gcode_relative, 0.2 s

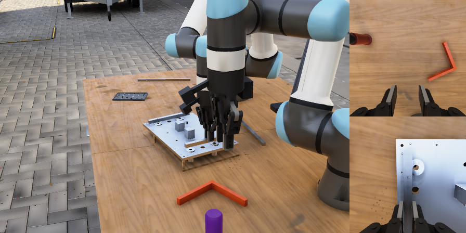R 347 122 856, 0 1 -100, 23 -97 0, 10. L 430 483 1021, 0 0 -100, 0 -100 0, 34. Camera 708 1235 1393, -21 -90 -38, -97 24 -4

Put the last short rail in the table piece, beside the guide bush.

T1 G91 G1 X-0.5 Y4.4 Z-3.2 A0.0 B0.0 C0.0 S0.0
